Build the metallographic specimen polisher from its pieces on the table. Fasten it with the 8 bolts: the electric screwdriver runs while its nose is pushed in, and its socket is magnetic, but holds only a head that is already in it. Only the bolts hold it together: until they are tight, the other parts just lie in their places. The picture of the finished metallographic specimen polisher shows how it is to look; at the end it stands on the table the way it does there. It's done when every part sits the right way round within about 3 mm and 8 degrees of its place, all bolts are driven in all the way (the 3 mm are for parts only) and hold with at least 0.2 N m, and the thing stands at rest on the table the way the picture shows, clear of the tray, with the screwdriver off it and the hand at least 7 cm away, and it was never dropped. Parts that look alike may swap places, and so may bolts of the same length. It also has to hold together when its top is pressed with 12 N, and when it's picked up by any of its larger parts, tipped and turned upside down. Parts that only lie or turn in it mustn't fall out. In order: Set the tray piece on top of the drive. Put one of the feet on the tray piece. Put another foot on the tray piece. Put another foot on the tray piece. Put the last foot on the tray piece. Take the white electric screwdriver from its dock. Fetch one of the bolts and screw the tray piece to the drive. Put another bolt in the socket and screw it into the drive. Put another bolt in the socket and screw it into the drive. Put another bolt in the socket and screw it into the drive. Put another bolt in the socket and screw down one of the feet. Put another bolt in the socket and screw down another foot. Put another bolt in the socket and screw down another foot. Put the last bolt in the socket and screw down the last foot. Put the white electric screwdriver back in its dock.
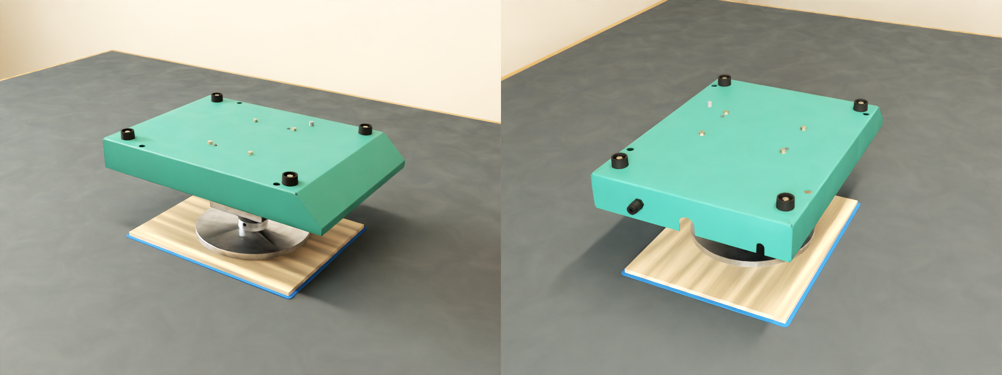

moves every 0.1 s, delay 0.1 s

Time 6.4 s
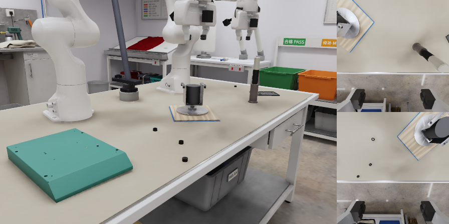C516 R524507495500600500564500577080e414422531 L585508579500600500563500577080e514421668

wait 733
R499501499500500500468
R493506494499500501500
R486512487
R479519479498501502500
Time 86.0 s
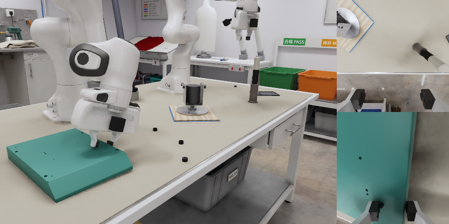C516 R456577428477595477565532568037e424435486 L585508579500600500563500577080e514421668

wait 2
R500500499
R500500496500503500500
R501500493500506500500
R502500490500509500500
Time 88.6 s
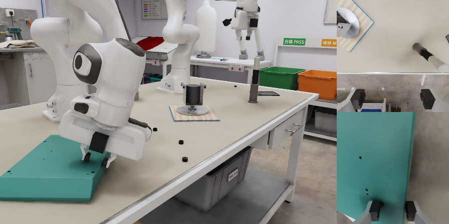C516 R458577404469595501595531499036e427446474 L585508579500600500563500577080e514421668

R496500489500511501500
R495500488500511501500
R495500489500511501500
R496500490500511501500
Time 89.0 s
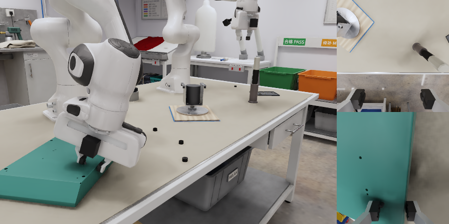C516 R456577399469595507593531482036e427448471 L585508579500600500563500577080e514421668

R496501490500511501500
R495501489500510501500
R494501489500510501500
R494501489500510501500
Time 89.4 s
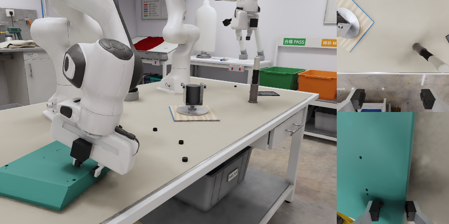C516 R455577394471595512589532467036e427451469 L585508579500600500563500577080e514421668

R494501491500509501500
R495501493500507501500
R496501495500505501514
R497501496500503501512
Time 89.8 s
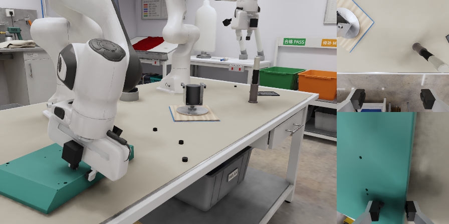C516 R453577391472595515584532456036e427453467 L585508579500600500563500577080e514421668

hold
hold
hold
hold
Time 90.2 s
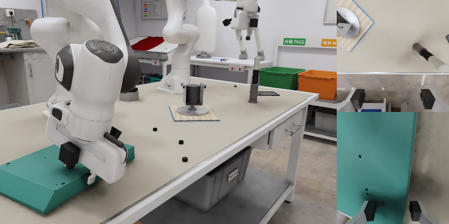C516 R453577391472595516583532454048e427454466 L585508579500600500563500577080e514421668

R500498500
R501493500
R501486499
R500480500e493490506
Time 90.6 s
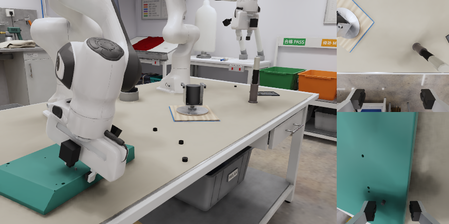C516 R453576391472595516583533454048e427453467 L585508579500600500563500577080e514421668

R499478500
R499483500
R501489500 L500500500
R500494500
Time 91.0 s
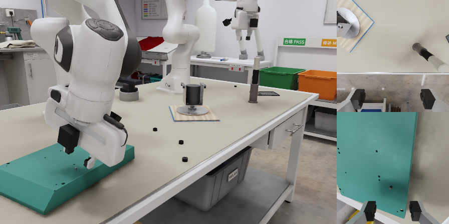C516 R453568390472595515583532454048e425449470 L585508579500600500563500577080e514421668

R500495499
hold
R500499500
hold
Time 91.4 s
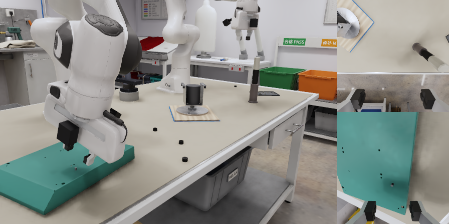C516 R453566390472595516583532454048e425448470 L585508579500600500563500577080e514421668

hold
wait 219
R502500505499500499482 L502500505
R505500514498499498500 L505501515
R510500526496499497500 L511502528500499500500
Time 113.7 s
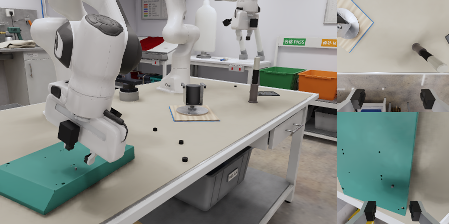C516 R453566392473595515583531454046e425448471 L586508580500600500564500577080e513421669

R513499536494500495500 L518504539
R515499544492500494500 L524504545500499500500
R515498547492500493500 L528505545500499500500
R516499548492499493500 L531505544
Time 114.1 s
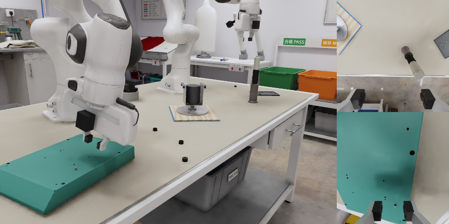C516 R459566408480598505585521452030e424440480 L594510597500600500563501578080e510422674

R516499547492499494500 L532504545500499500500
R516500547493499494500 L531503546
R516501547493500493500 L528503547501498500500
R514504541494500494500 L525504549
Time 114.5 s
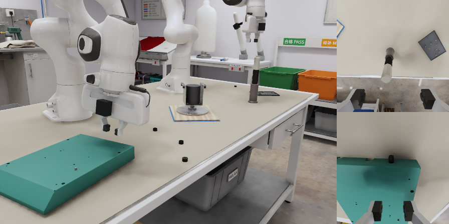C516 R464566425488599495587508451030e423432492 L605511613499600499562501578080e510422676

R511508531496499496500 L522504550
R506511517498500498500 L519504551500499499500
R502513506499500499500 L517504552
R500511499 L515504554501498499500
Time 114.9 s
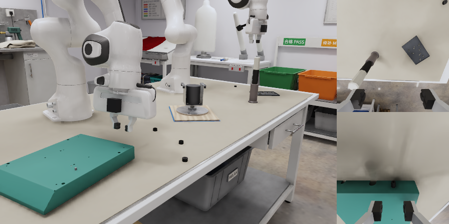C516 R469569439494599487587498451030e424430497 L615513637499600499561501579080e510423678

R500507498 L512504554
R501503499 L509503554
R500502500 L506503554500499500500
R501501500 L505503554
